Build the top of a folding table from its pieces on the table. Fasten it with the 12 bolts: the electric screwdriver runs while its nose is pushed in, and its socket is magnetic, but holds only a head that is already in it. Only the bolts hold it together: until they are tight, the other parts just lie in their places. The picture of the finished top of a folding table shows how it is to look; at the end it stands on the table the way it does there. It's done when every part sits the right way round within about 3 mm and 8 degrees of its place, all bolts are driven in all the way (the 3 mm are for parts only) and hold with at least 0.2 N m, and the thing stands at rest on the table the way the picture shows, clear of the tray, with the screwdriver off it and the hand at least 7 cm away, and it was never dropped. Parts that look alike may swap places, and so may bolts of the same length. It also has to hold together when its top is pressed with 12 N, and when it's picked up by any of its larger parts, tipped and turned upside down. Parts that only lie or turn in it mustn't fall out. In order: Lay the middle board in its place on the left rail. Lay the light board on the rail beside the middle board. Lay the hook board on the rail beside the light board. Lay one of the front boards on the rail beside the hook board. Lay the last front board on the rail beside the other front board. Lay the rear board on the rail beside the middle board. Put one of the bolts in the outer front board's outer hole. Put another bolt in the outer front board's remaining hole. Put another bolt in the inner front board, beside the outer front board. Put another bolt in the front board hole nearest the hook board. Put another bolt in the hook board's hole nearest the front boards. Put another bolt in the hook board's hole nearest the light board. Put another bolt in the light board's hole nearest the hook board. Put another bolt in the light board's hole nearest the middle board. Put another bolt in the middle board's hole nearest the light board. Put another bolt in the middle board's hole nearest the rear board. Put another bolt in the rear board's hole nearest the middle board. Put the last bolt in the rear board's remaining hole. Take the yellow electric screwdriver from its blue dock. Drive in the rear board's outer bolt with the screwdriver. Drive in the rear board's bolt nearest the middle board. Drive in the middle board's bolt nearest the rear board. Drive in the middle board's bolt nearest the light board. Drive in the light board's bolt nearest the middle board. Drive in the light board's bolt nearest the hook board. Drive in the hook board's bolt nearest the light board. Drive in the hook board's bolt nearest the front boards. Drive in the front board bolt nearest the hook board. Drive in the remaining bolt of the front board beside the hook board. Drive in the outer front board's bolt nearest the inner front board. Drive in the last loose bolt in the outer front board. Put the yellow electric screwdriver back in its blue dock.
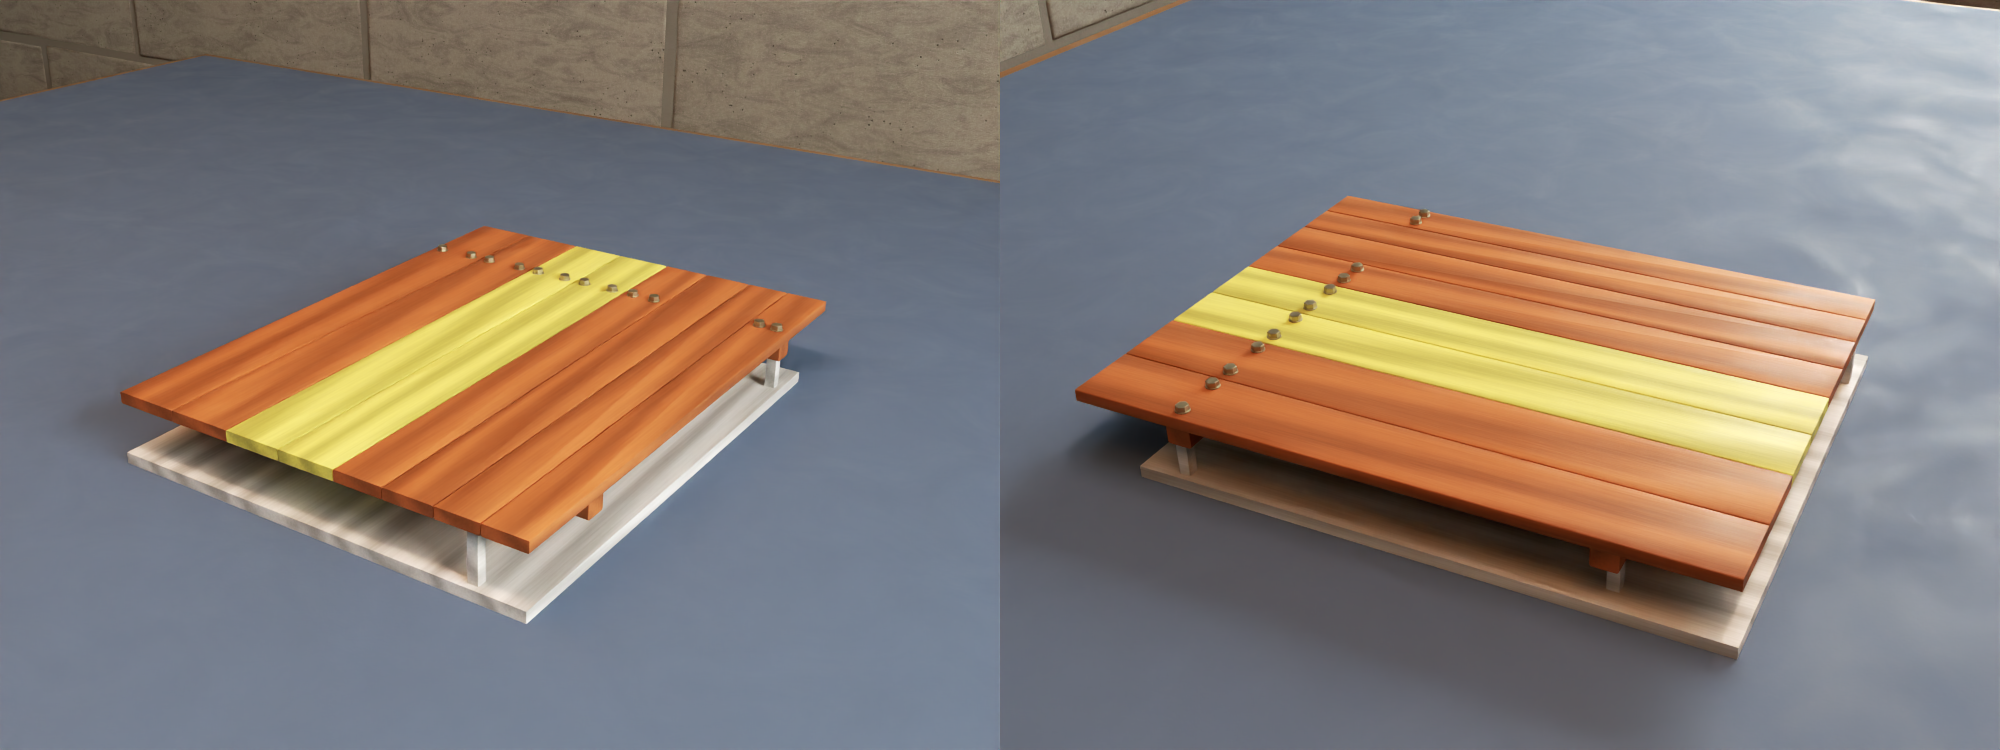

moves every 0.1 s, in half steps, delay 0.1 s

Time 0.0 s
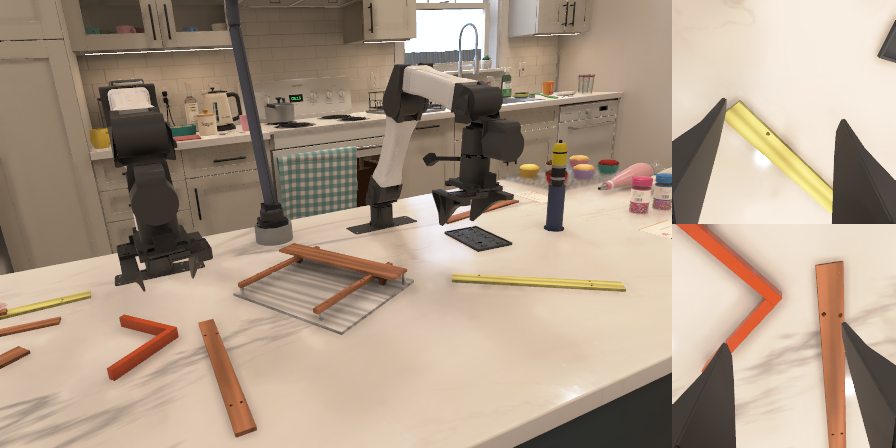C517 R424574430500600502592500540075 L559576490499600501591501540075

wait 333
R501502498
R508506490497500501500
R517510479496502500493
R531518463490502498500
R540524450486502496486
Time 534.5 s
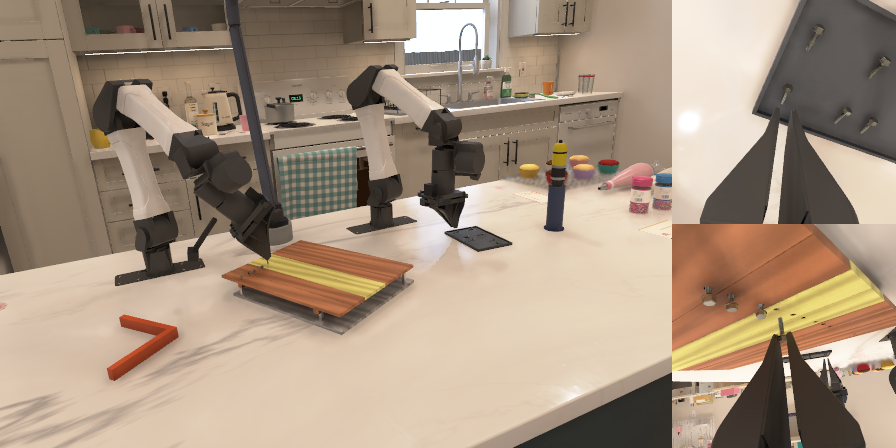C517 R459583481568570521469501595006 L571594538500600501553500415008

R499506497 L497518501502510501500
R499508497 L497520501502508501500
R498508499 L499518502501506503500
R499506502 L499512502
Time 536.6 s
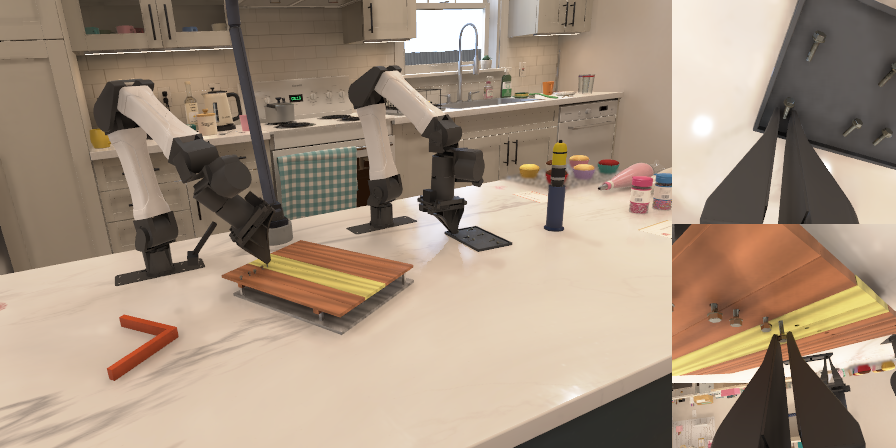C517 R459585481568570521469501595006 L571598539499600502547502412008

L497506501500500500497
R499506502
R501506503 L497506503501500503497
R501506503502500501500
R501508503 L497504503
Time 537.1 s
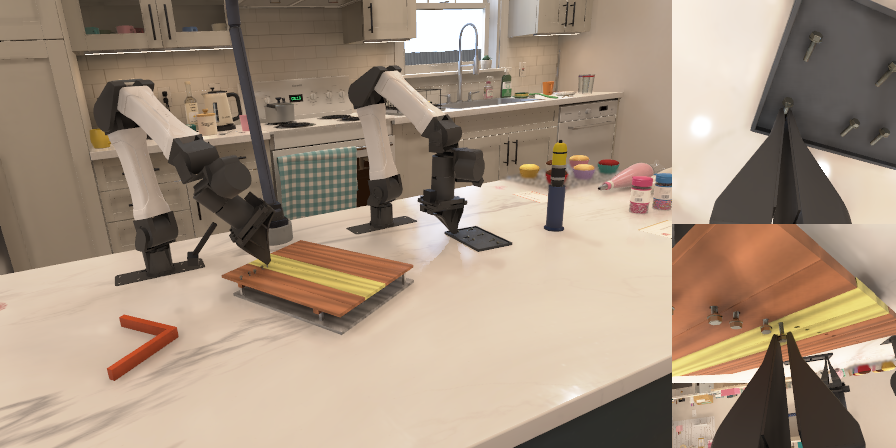C517 R459585481568570521469502595006 L571598538499600501547501412001

L497504503502500501507
R501504503500500500514
R501502503500500500505
hold
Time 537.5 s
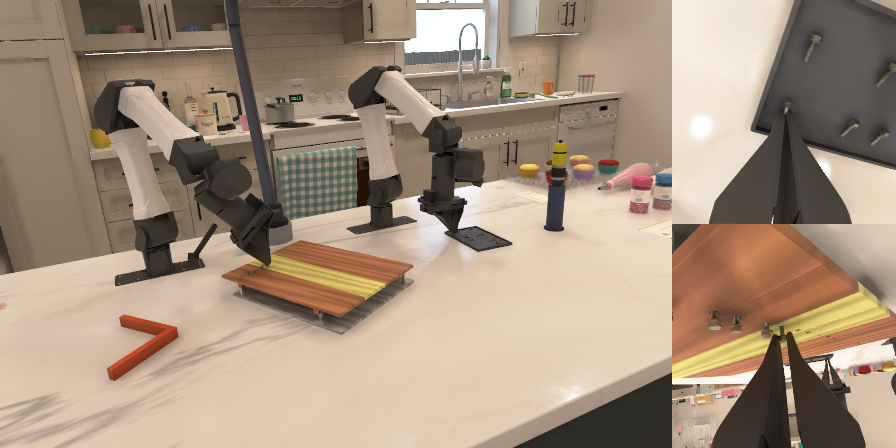C517 R459586481568570521469501595016 L571598538500600501547501412002

hold
hold
hold
hold
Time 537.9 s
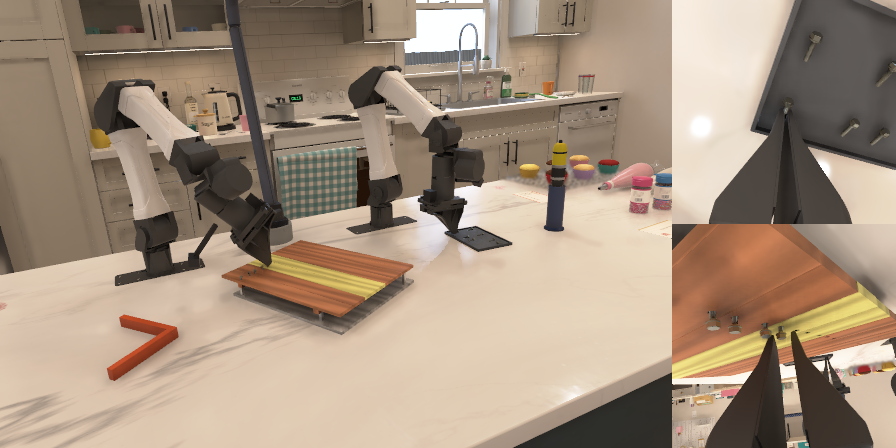C517 R459586481568570521469501595011 L571598538499600501547502412002

hold
hold
hold
hold
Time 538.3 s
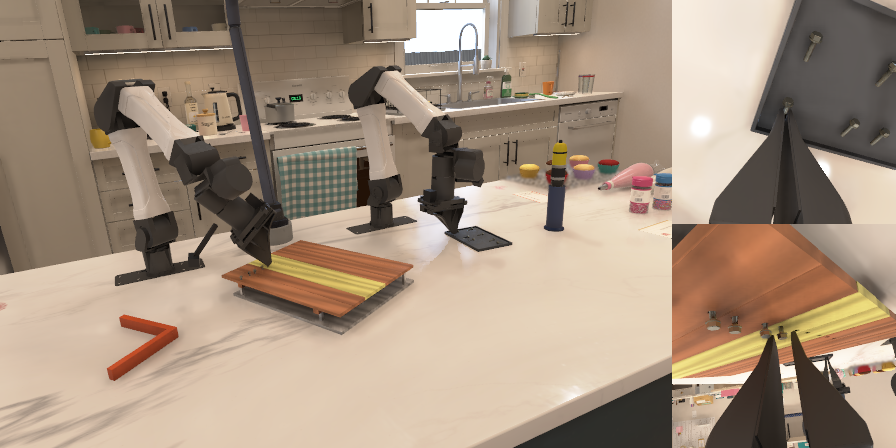C517 R459586481568570521469501595011 L571598538499600501547502412002

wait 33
R500500500 L497502503
R503490499 L496494498499498502500
R508478501498500499500 L496486494497494501500
R520470498497504497500 L496476490497486503500
R534468501496508494500 L494470482496476505500
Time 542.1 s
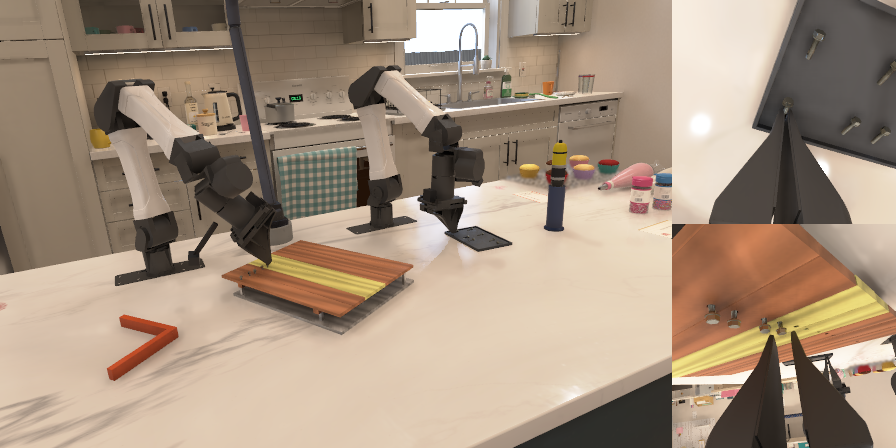C517 R460584481568570521469501595011 L570597538498600501548502413002

R551468508495512491500 L487464473493464506500
R566466519496514490500 L478466465494454510500
R578460530500518485500 L468476463494448515500
R585456540502520479500 L458486465498446521500
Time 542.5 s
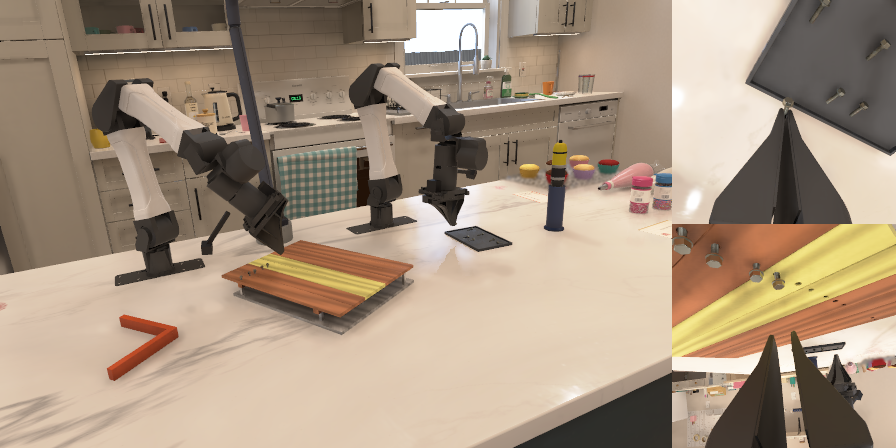C517 R469579483572568515476505597011 L568591533495600496567501426002

R582454547506518476500 L447498471501446524500
R577452549508518475500 L442504474504446528500
R572452552512516477500 L438508476507448529500
R568458554514512478500 L436506476510448528500
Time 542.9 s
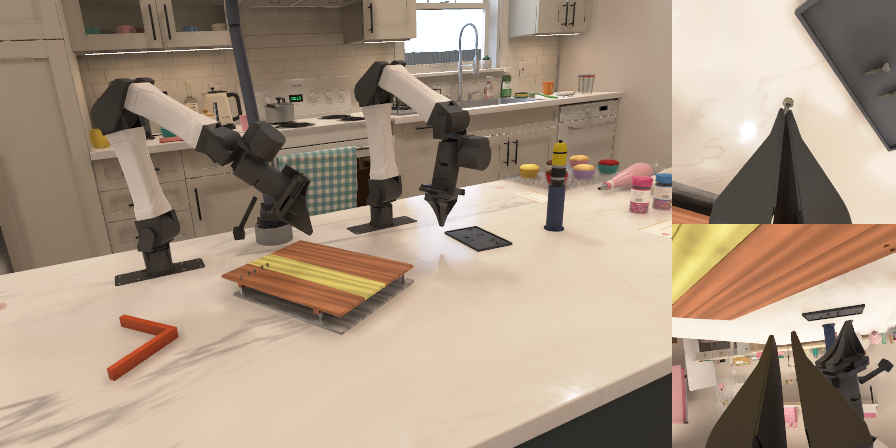C517 R484570492582557506490504599011 L558590528481598492589513456002

R562472550512510481500 L434502477514450530500
R556486538509506484500 L433498479516450528500
R546496524506504490500 L434498477518452529500
R536502513504502495503 L434494477521452528500
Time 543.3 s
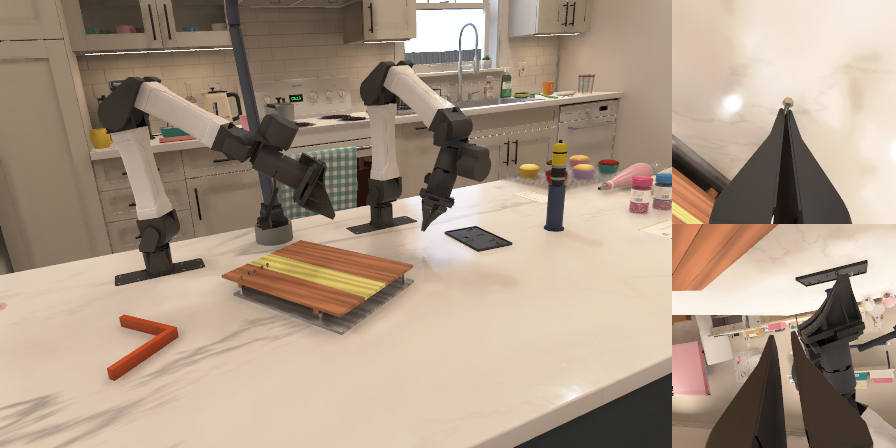C517 R496565501589545504497497600011 L545591523465593491594534491002

R526504506 L436490478524452530500
R518502503 L438488476525454528500
L439490475530456528500
R508498501 L442488474532456528500
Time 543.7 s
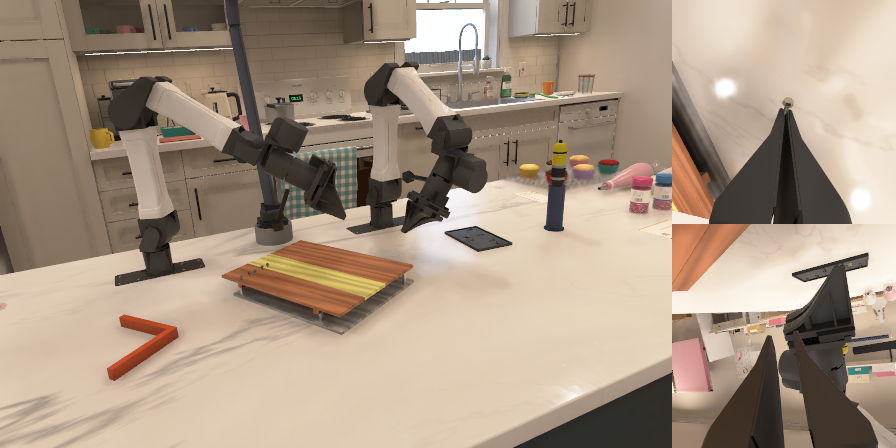C517 R501566502590544504498496600014 L532590519451587491582550527002

L446486473532456526500
L450482475535458525500
L451480473537460526500
L451480473538462524500
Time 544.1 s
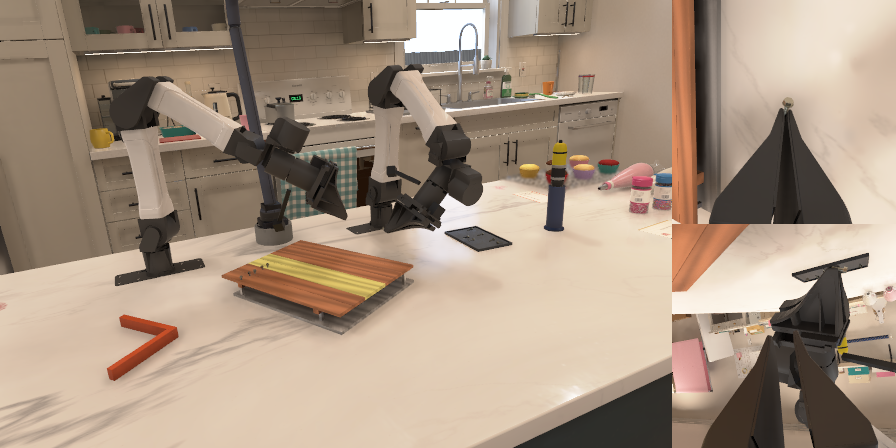C517 R502566502590544504497496600014 L521587514438578493559553561002

L453480472539464525500
L456480471542464524500
L460480470545464523500
L462478471545466523500
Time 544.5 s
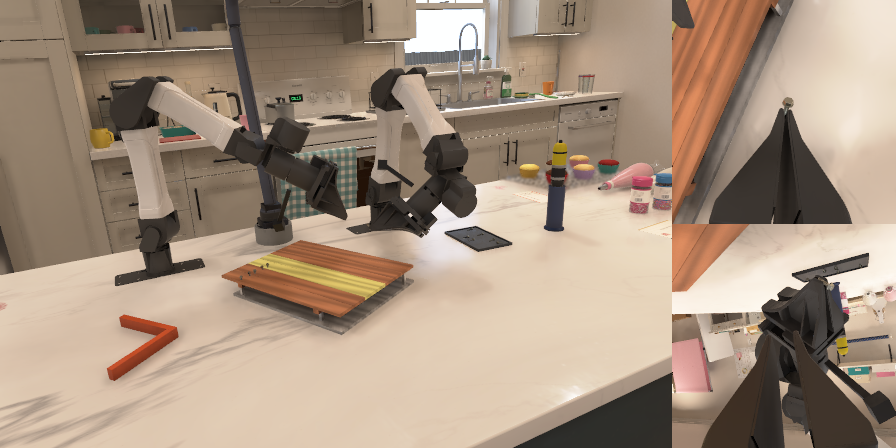C517 R502566502590544504497495600014 L512583509427568495532540586002

L467480469545468523500
L469486470545470521500
L474488474542474518500
L479490478535480515500
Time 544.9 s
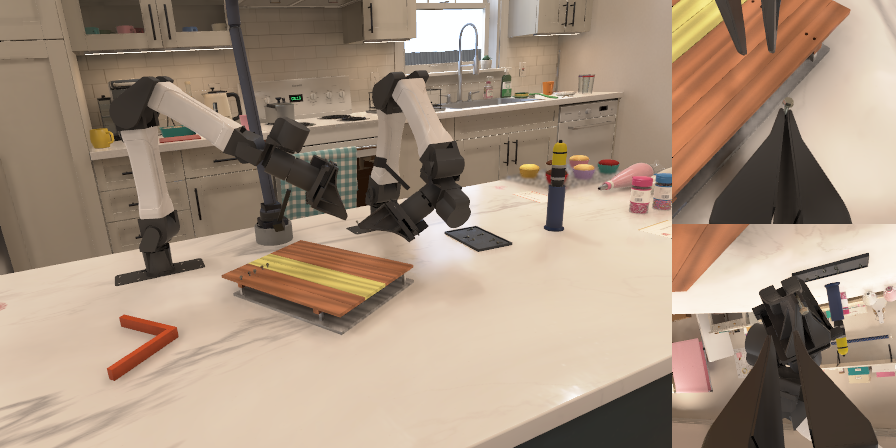C517 R502566502590544504497495600014 L505580503418558497507514599002

L485494483526486511500
L489496489517490507500
hold
hold
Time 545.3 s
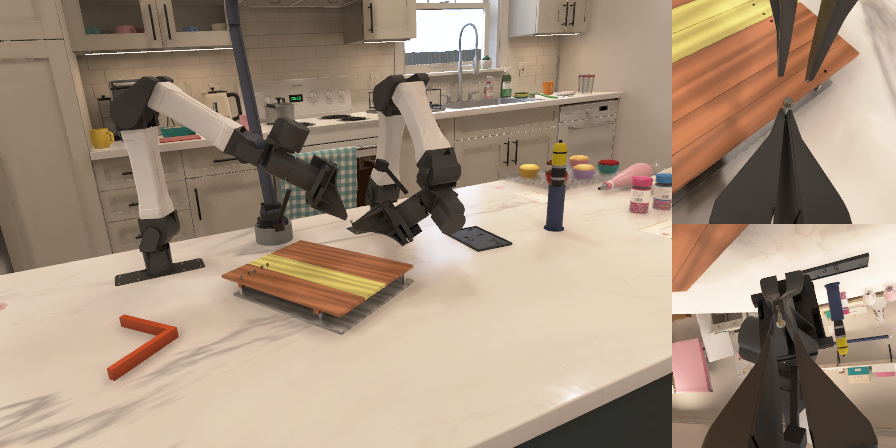C517 R502566502590544504497495600014 L502578500415552498495496600002

L498500499501500503500
hold
hold
hold
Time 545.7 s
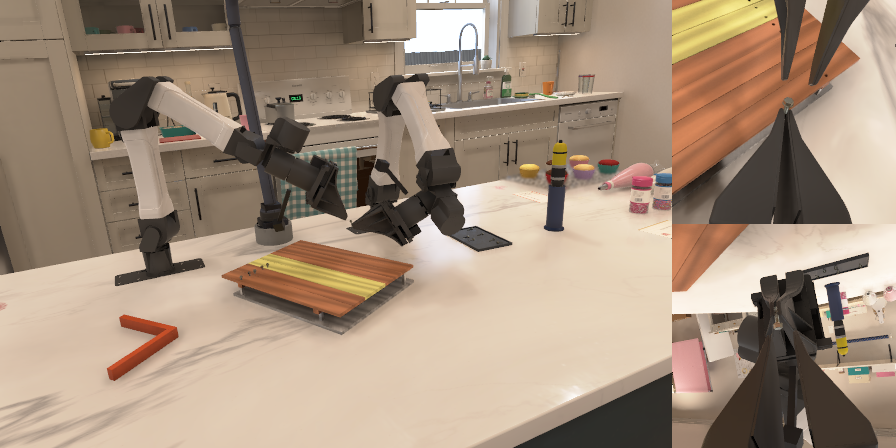C517 R502566502590544504497495600014 L502578500414551498495495600002

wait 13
R507498499499500497500
R510500498
R513504499
R515506500
R515504500
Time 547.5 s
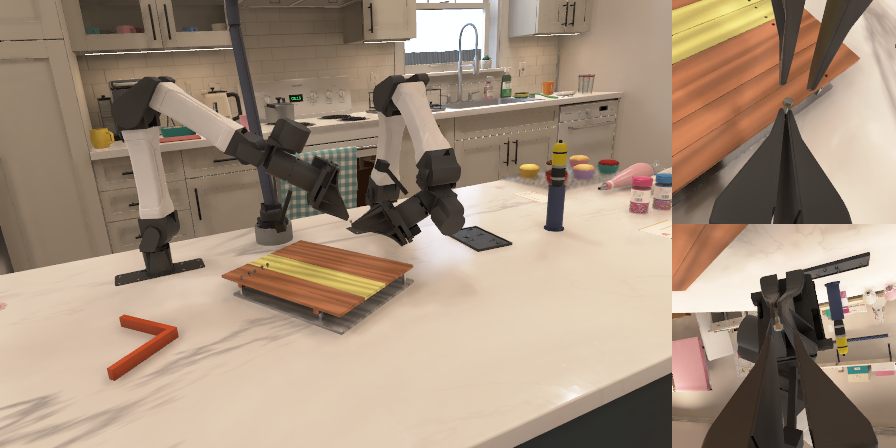C517 R503567502590543504498496600014 L502578500414551498495495600002

R513502499
R511500500
R508500501
hold
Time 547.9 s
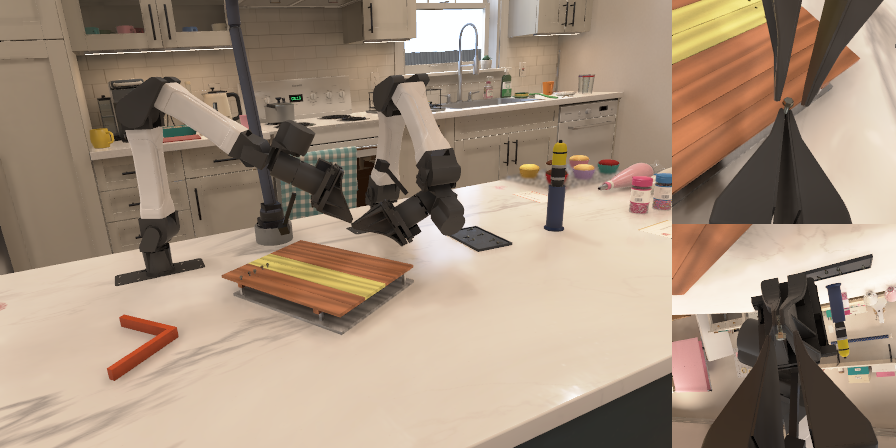C517 R505568502590543504497496600014 L502578500414551498495495600002

hold
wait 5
R504498502
R503498503501500498497
hold
